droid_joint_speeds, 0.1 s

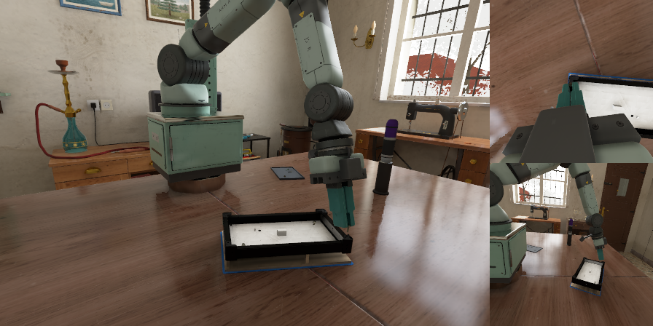R joints -25 53 -13 105 6 5 23, 528 78 78, 33 -6 -94, -19 -98 0, 6. Camera 793 -322 307, -81 53 -27, 54 84 2

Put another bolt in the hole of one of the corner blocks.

[0.00, 0.02, 0.00, -0.01, 0.00, -0.02, 0.00, 0.96]
